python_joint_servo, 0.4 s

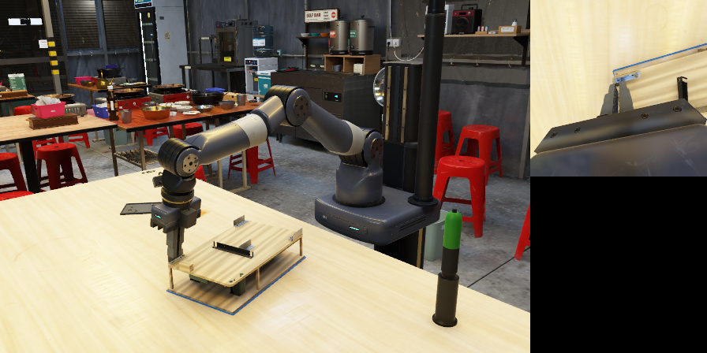R joints -6 68 28 -10 82 80, 725 36 862, 5 -16 -99, -95 -31 0, 6. Torso joints 430. Base. Camera 1184 949 1332, -60 -75 -29, -78 63 -3
arm.servo_j([-0.109, 1.188, 0.491, -0.168, 1.438, 1.389])
arm.gripper.move(0.006)
torso.move(0.430)
base.move(0.000, 0.000, 0.000)

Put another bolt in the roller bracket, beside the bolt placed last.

arm.servo_j([-0.107, 1.197, 0.499, -0.168, 1.420, 1.390])
arm.gripper.move(0.000)
